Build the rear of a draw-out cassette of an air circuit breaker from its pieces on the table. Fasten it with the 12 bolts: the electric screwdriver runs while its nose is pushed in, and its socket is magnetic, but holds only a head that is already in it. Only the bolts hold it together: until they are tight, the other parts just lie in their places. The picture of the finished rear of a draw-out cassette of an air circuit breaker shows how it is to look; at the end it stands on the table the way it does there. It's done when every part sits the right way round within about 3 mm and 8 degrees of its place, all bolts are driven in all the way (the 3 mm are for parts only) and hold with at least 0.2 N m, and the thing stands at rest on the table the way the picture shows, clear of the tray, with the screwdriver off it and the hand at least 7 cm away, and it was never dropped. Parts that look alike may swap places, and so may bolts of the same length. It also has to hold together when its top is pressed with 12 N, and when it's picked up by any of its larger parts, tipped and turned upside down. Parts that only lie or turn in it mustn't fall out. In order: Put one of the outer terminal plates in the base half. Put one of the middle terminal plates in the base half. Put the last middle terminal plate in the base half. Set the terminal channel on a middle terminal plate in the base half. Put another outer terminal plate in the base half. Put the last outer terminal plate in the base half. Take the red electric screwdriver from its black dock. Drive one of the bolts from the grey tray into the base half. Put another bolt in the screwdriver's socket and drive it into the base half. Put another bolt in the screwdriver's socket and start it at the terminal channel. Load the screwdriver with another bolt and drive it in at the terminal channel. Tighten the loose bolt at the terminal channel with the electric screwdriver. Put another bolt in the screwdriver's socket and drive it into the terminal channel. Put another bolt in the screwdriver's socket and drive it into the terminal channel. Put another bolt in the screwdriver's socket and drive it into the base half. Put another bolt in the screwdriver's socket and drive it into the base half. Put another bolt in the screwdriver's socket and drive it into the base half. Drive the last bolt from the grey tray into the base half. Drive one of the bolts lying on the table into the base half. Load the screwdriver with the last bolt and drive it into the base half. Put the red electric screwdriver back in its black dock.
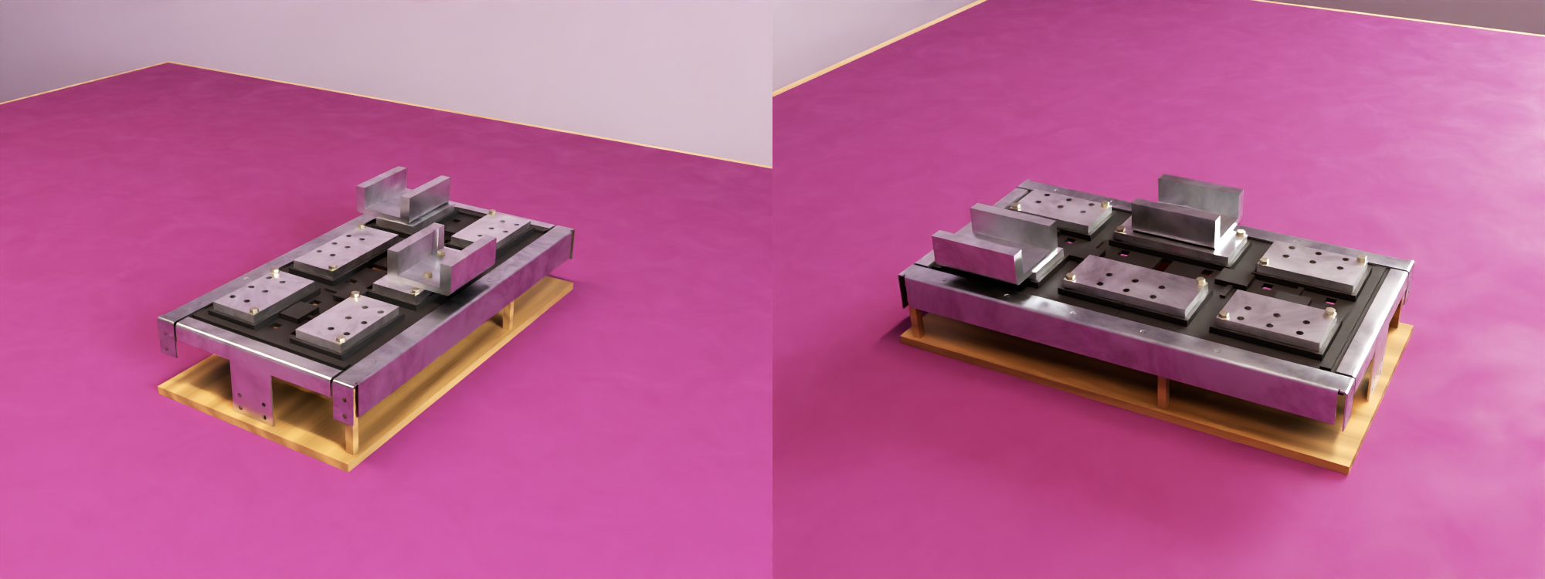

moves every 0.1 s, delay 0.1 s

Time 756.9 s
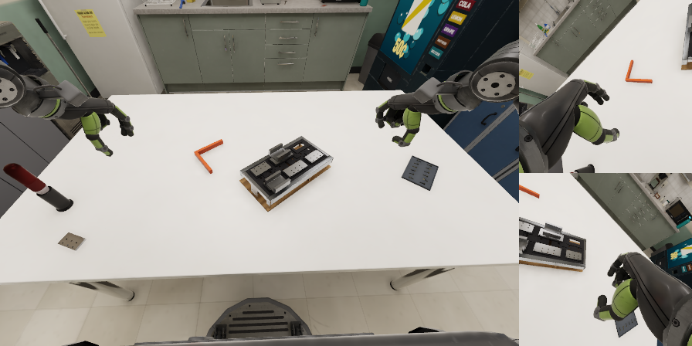C550 R576580346500600501479499598025t516519606i516575608m506544574r490540566l479539559e626549262 L411580342500600499485500401058t515490624i524417625m507417625r490459566l479461560e366550257 E498549

hold
B500503500
R500498499 B501509500
R499498499 B503517500
B504525500
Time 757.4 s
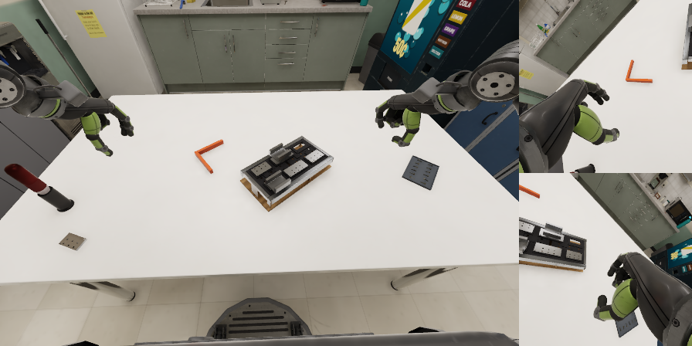C550 R576580346500600501479499598025t516519606i516575608m506544574r490540566l479539559e624549262 L411580342500600500485500401058t515490624i524417625m507417625r490459566l479461560e364550257 E498549

B504531500
B505538500
B506544501
B507549501
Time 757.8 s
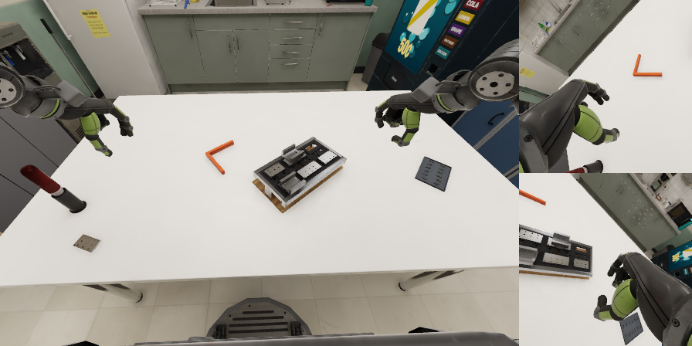C550 R576580346500600501479499598025t516519606i516575608m506544574r490540566l479539559e625549262 L410580342500600499485500401058t515490624i524417625m507417625r490459566l479461560e365551256 E498549

B507553500
B508558500
B508561500
B509564500
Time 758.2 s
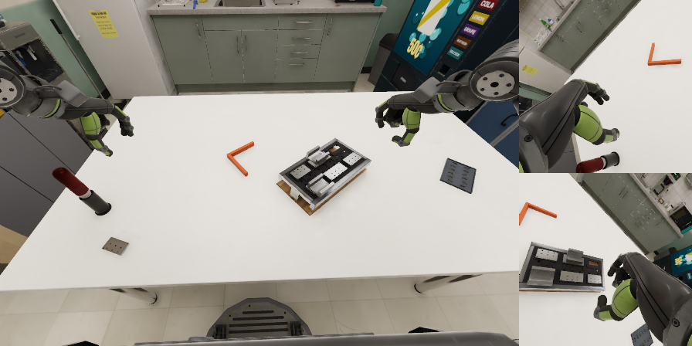C550 R576580346500600501479499598025t516519606i516575608m506544574r490540566l479539559e625549262 L410580342500600500485500401058t515490624i524417625m507417625r490459566l479461560e365550256 E498549

B509567500
B509568501
B509568501
B509567500
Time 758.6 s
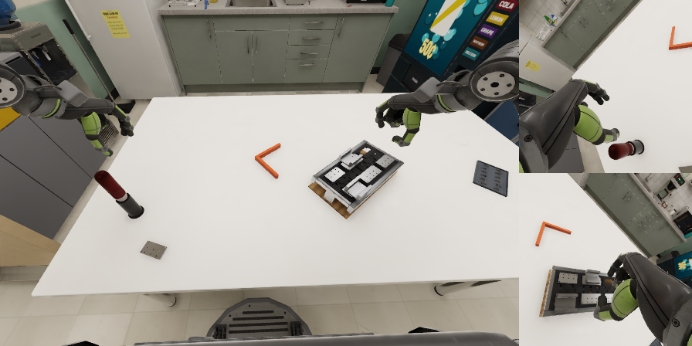C550 R576580346500600501479499598025t516519606i516575608m506544574r490540566l479539559e626549262 L411580342500600500485500401058t515490624i524417625m507417625r490459566l479461560e365550256 E498549

B509567500
B509564500
B509561501
B508558500
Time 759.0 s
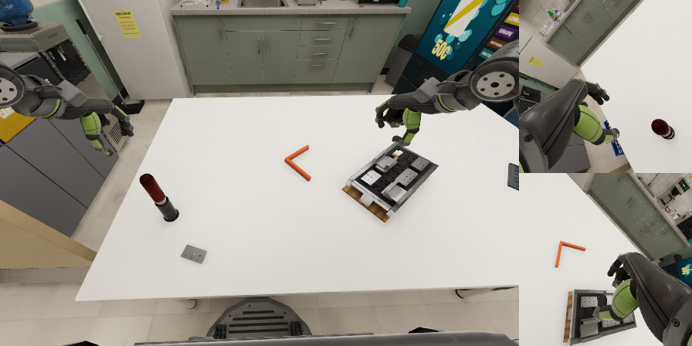C550 R576580346500600501479499598025t516519606i516575608m506544574r490540566l479539559e626549262 L411580342500600500485500401058t515490624i524417625m507417625r490459566l479461560e366551257 E498549

B507554500
B507549500
B506544501
B505537500
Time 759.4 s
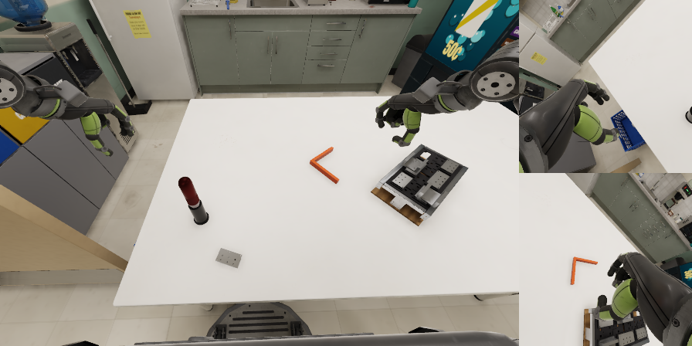C550 R576580346500600501479499598025t516519606i516575608m506544574r490540566l479539559e626549262 L411580342501600500485500401058t515490624i524417625m507417625r490459566l479461560e366551256 E498549

B504531500
B503524500
B502517500
B502510500
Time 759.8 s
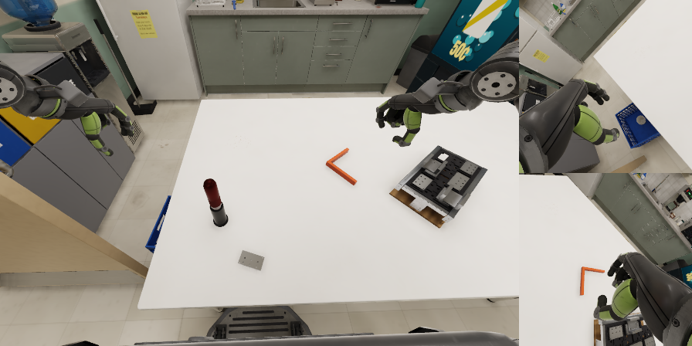C550 R577580346500600501479499598025t516519606i516575608m506544574r490540566l479539559e627549262 L411580342501600500485500401058t515490624i524417625m507417625r490459566l479461560e366550256 E498549

hold
hold
hold
hold
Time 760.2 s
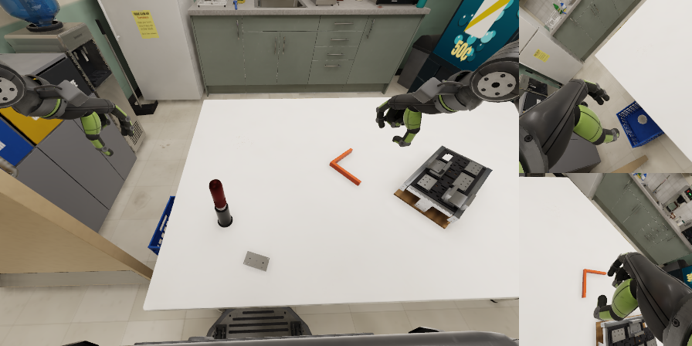C550 R576580346500600501479499598025t516519606i516575608m506544574r490540566l479539559e626549262 L411580342500600500485500401058t515490624i524417625m507417625r490459566l479461560e366550256 E498549

hold
hold
hold
hold
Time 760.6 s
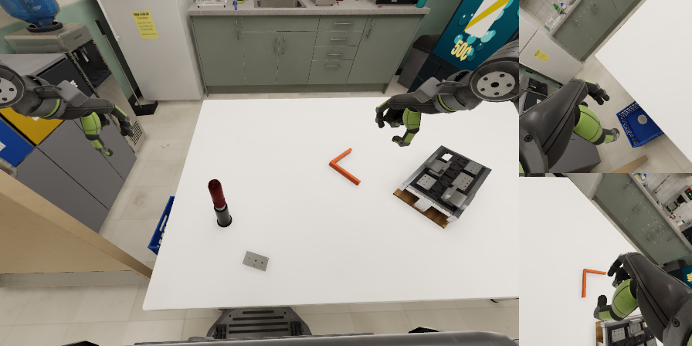C550 R576580346500600501479499598025t516519606i516575608m506544574r490540566l479539559e626549262 L411580342500600500485500401058t515490624i524417625m507417625r490459566l479461560e366551257 E498549

hold
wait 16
Rt500499500
R499499498500499500500
R497500497500497500500i500501500
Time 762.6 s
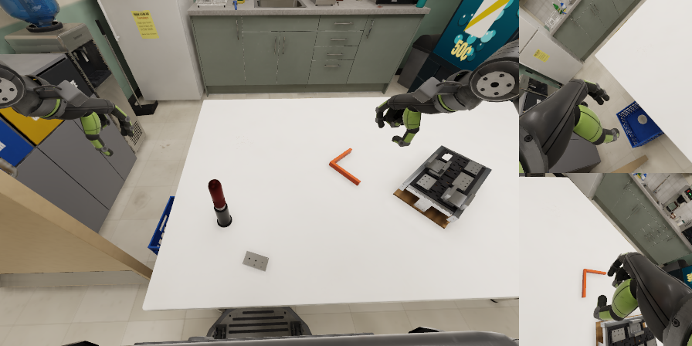C550 R576580346500600501479499598025t517519606i516575608m506544574r490540566l479539559e626549262 L411580342500600500485500401058t515490624i524417625m507417625r490459566l479461560e365550257 E498549

R491501493500492500500
R484504489500486500500
R477508484500478500500
R472511481500471500500
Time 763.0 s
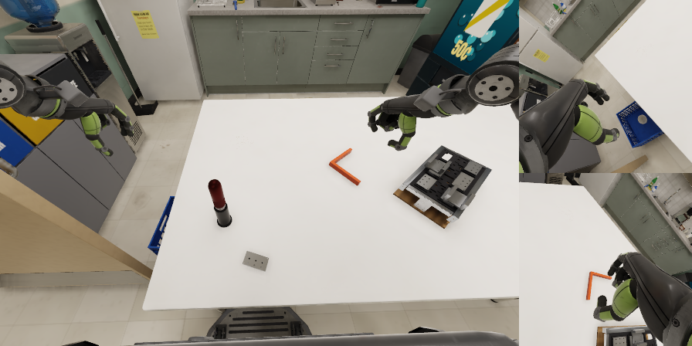C550 R572581344500600500468500595026t517518606i516576608m506544574r490540566l479539559e626549262 L411580342500600500485500401058t515490624i524417625m507417625r490459566l479461560e365551256 E498549

R469515478501468501500
R468517476500467501500
R466519475500467500500
R463520476500467500500t500499500i500501500
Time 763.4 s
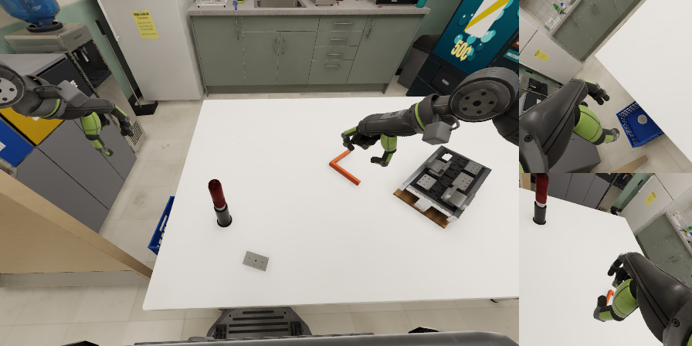C550 R557589334500600501425500566026t517518606i516576608m506544574r490540566l479539559e626551262 L411580342500600500485500401058t515490624i524417625m507417625r490459566l479461560e365551257 E498549

R463522476500468501500e492504518
R463524476500469501500
R463525475500470500500
R462525474500470500500
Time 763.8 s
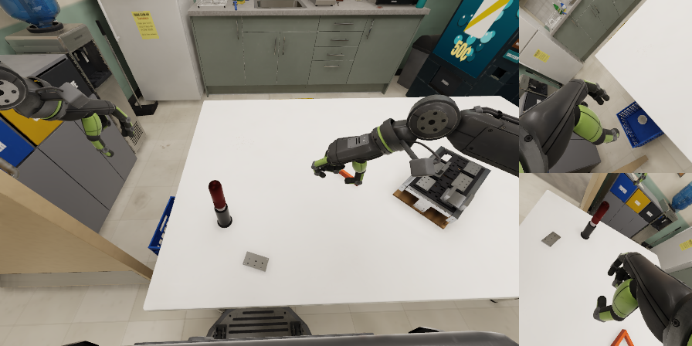C550 R541600324500600501403500524028t517518606i516577608m506544574r490540566l479539559e623554270 L411581342500600500485500401058t515490624i524417625m507417625r490459566l479461560e366551256 E498549

R463524474500471501500e482509529
R464524474500471501500
R466525475500471500500
R466526475500470500500
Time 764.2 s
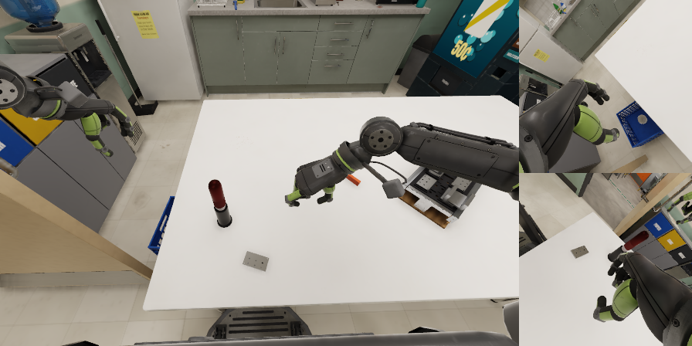C550 R527609314499600501401500486028t517518606i516577608m506544574r490540566l479539559e615558283 L411580342500600499485499401058t515490624i524417625m507417625r490459566l479461560e366551256 E498549

R466527475500470500500
R466527476500469500500
R466526477500468500500e456516531
R466526479500468501500
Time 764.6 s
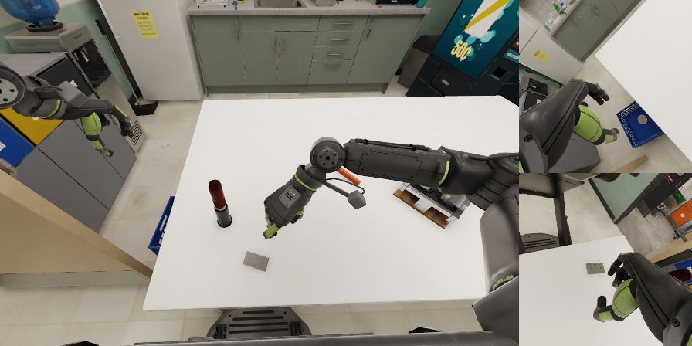C550 R510623303500600501422500438028t517518606i516577608m506544574r490540566l479539559e600566297 L411580342500600500485500401058t515490624i524417625m507417625r490459566l479461560e366551256 E498549

R468526480500469501500
R471527481501470500500
R476523484501476500500
R483517487500482500500e467509508
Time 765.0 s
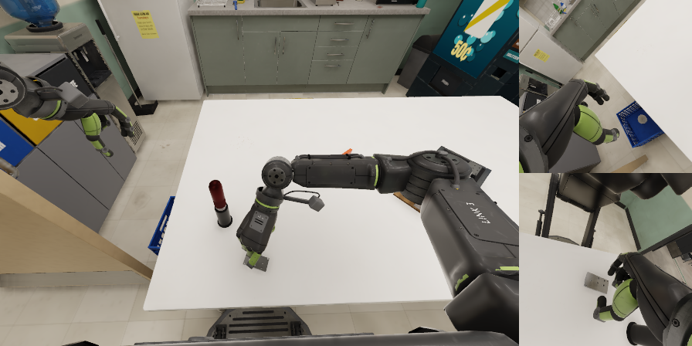C550 R496635294500600501457500410028t517518606i516577608m506544574r490540566l479539559e579575307 L411581342500600499485500401058t515490624i524417625m507417625r490459566l479461560e366551256 E498549

R490510492500490500500
R496504496501496501500
hold
R501499499500500500500
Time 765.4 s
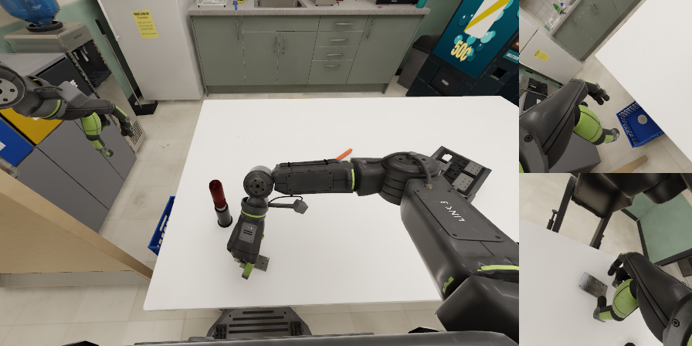C550 R492639292499600501470501405028t517518606i516577608m506544574r490540566l479539559e569577309 L411580342500600500485500401058t515490624i524417625m507417625r490459566l479461560e366551256 E498549

hold
R500499499
hold
hold
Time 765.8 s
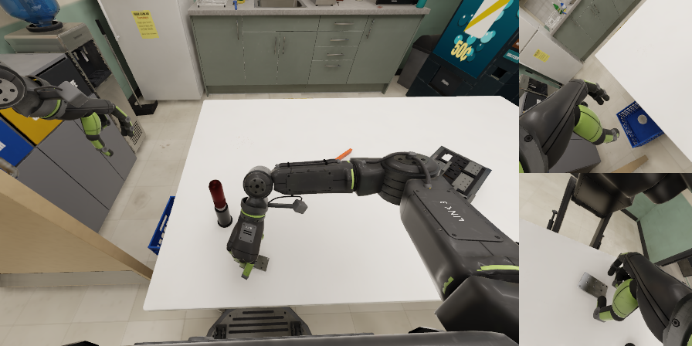C550 R492639292500600501469501405028t517518606i516577608m506544574r490540566l479539559e569577309 L411580342500600500485500401058t515490624i524417625m507417625r490459566l479461560e366551256 E498549

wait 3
R501500499
R504503498
R507506497
R508510497
R509513498
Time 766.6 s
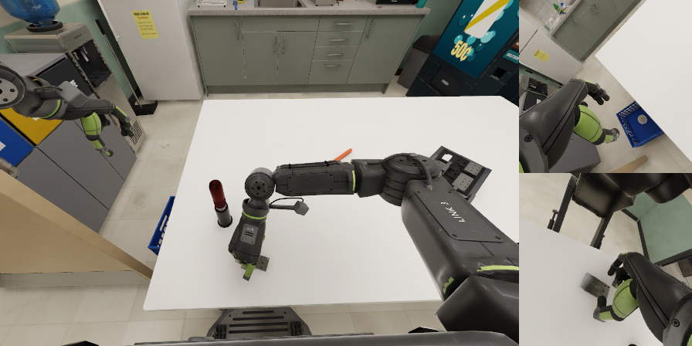C550 R493640291499600501469501405028t517518606i516577608m506544574r490540566l479539559e570578309 L411580342500600500485500401058t515490624i524417625m507417625r490459566l479461560e366551256 E498549

R508513498
R505511498
R502508499
R501505500
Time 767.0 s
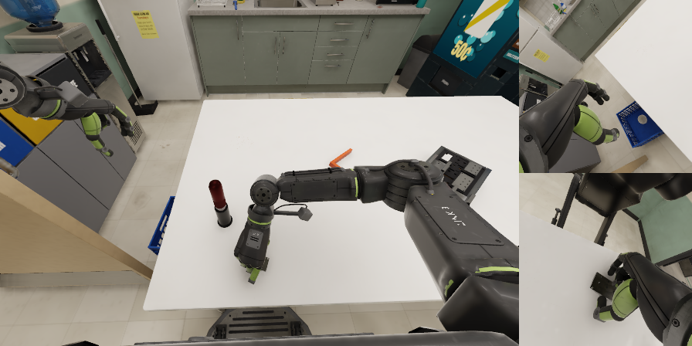C550 R496646291500600501469500405028t517518606i516577608m506544574r490540566l479539559e572581307 L411580342500600500485500401058t515490624i524417625m507417625r490459566l479461560e366551256 E498549

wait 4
Ri499501501
Rt500503500i500499501
Rt500507499i501493499m500500498r500500498l500500499
Rt501513498i502488497m500500497r500500497l501500497
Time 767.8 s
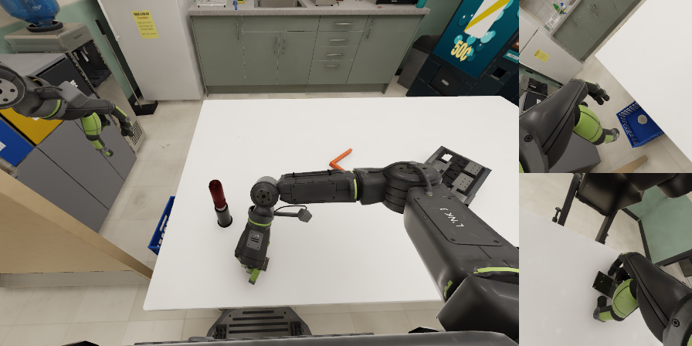C550 R496647291500600500469500405027t517518606i516576607m506544574r490540566l479539559e572582307 L411580342500600500485500401058t515490624i524417625m507417625r490459566l479461560e366551256 E498549

Rt501514496i502485495m500500497
Ri502490497m500500497r500500497
Rt501506499i501494499m500500497r500500497l501500497
Rt500508498i501492498m500500497
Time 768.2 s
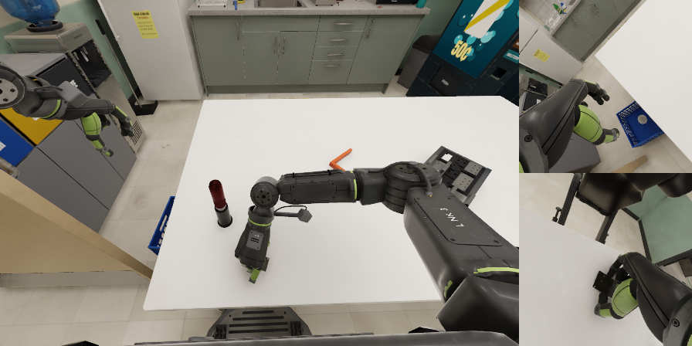C550 R496647291500600501469501405018t517524606i517571606m506544571r490540563l479539557e572582307 L411580342500600500485500401058t515490624i524417625m507417625r490459566l479461560e366551256 E498549

Rt500511496i501489496m500500497r500500497
Rt501512496i502488496m500500497r500501497l500500498
Rt501515495i502486495m500500497
Rm500500497r500501497l500501498
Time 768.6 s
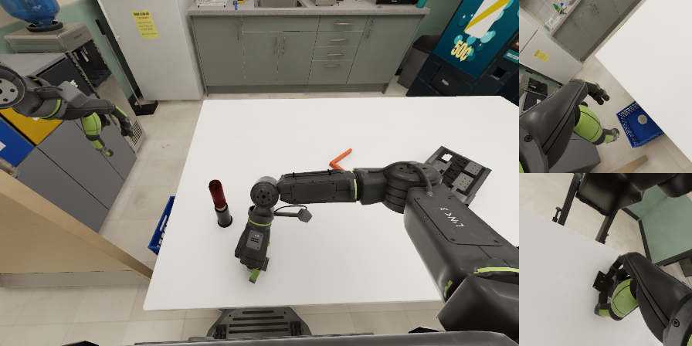C550 R496647291500600501469501405018t517524606i517571607m506544567r490540560l480539554e572582307 L411580342500600500485500401058t515490624i524417625m507417625r490459566l479461560e366551256 E498549

Rm500500497
Rm500501498r500501498l500501499
Rm500501498l500501499
Rr500501499
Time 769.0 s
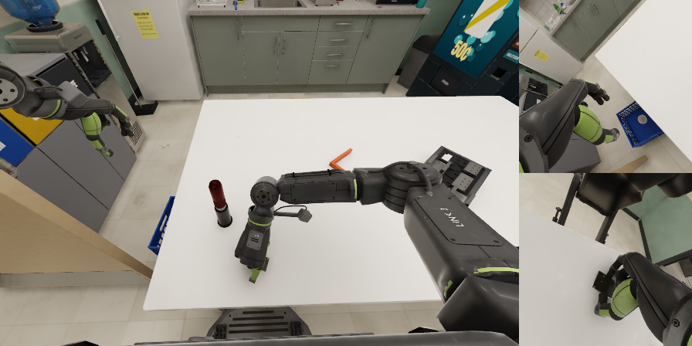C550 R496647291500600501469501405018t517524606i517571607m506544564r490541557l479540552e572582307 L411580342500600500485500401058t515490624i524417625m507417625r490459566l479461560e366551256 E498549

Rr500501499l500501499
hold
Rr500501499
hold
R500499499
R500497499
R502493501500501501500
R507488505500504501500
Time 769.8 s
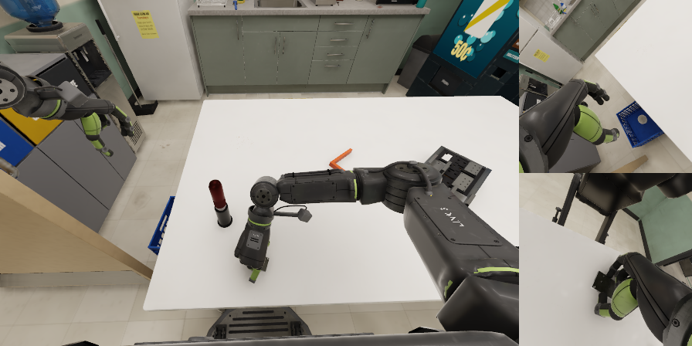C550 R496647291499600501469501405018t517524607i517571607m506545562r490543556l479541550e572581307 L411580342500600500485500401058t515490624i524417625m507417625r490459566l479461560e366551256 E498549

R515483511500508500500
R524481519500515500500e531484494
R532480524500521500500
R537481528500525500500
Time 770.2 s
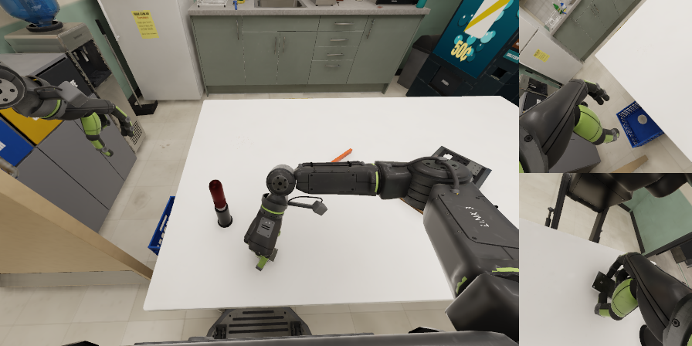C550 R504640297499600501454501411018t517524607i517571607m506545562r490543556l479541550e581577306 L411580342500600500485500401058t515490624i524417625m507417625r490459566l479461560e366551256 E498549

R538483529499526500500
R539486530500525500500
R539487530500524500500
R539487529500523500500e530486478
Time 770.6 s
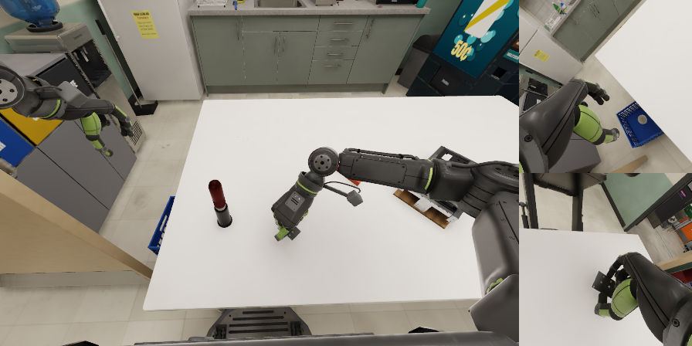C550 R520633310499600501424500435018t517524607i517571607m506545562r490543556l479541550e599572296 L411580342500600500485500401058t515490624i524417625m507417625r490459566l479461560e366551256 E498549

R539487529500523500500
R540487531500522499500
R540488532500521499500
R539488533500521500500
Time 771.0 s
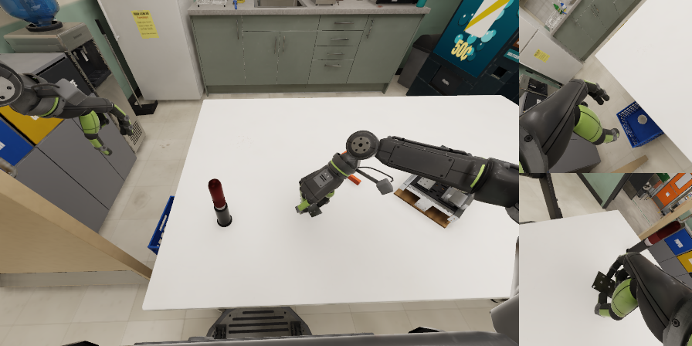C550 R537627324500600500407500464018t517524607i517571607m506545562r490543556l479541550e611566287 L411579342500600500485500401058t515490624i524417625m507417625r490459566l479461560e366550256 E498549

R538488532500521500500
R537488531500521500500e509491489
R538488530500521499500
R538488531501521499500
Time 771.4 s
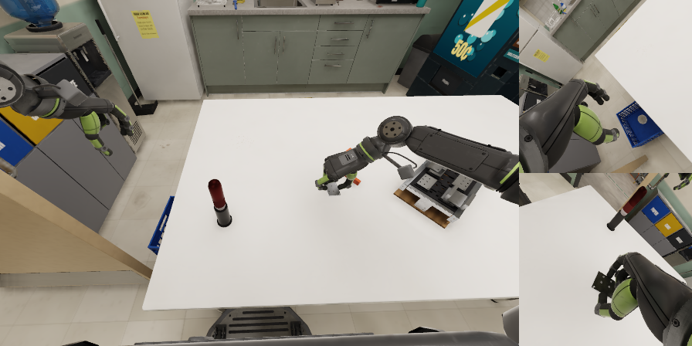C550 R553623338499600500400499495018t517524607i517571607m506545562r490543556l479541550e616563280 L411580342500600500485500401058t515490624i524417625m507417625r490459566l479461560e366551256 E498549

R538489531501521500500i503486494
R538489531500522500500
R539489530500523499500
R538489531501524499500
